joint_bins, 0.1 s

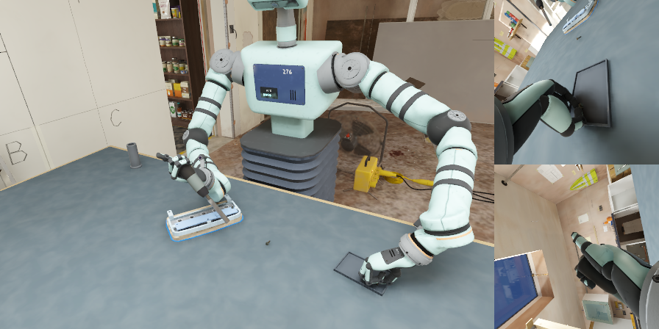R joints 45 14 -52 74 53 79 68, 565 -30 266, 21 32 92, 92 -38 -8, 0, tips 61 77 65, 18 31 72, 4 22 61. L joints 34 69 -40 68 137 -66 -62, 484 430 -1, 0 -1 -100, -46 89 -1, 0, tips 15 -34 89, 16 -46 90, 6 -37 58. Torso joints 228. Base. Camera 1032 457 549, -75 -49 -44, -52 85 -4

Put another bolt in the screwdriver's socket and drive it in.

128 128 128 128 128 128 128 0 128 128 128 128 128 128 128 128 128 128 128 128 128 128 128 128 0 128 127 128 128 128 128 128 128 127 128 128 128 128
